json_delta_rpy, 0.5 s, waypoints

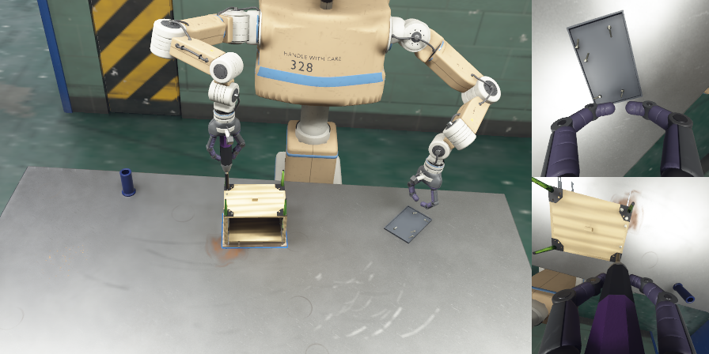R 361 -284 280, -4 -1 -100, 26 -97 0, 26, tips 0 -25 145, 0 17 146. L 286 356 52, 8 -11 -99, -80 -60 1, 13, tips 0 15 130, 0 -15 130. Base. Camera 1726 -138 1416, -75 -1 -66, -4 100 3

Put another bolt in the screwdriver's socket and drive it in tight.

{"right": {"position": {"x": -0.8, "y": -0.2, "z": -4.5}, "rotation": {"roll": -0.1, "pitch": 0.1, "yaw": 0.0}, "grip": 0.09, "thumb": {"thumb_x": 0.0, "thumb_y": 27.2, "thumb_z": -11.6}, "index": {"index_x": 0.0, "index_y": -37.9, "index_z": -22.8}}, "left": {"position": {"x": 0.0, "y": -0.2, "z": 0.1}, "thumb": {"thumb_x": 0.0, "thumb_y": -0.8, "thumb_z": 0.0}, "index": {"index_x": 0.0, "index_y": 0.4, "index_z": -0.1}}, "base": {"forward": 0.0, "left": 0.1, "turn_left": 0.0}}
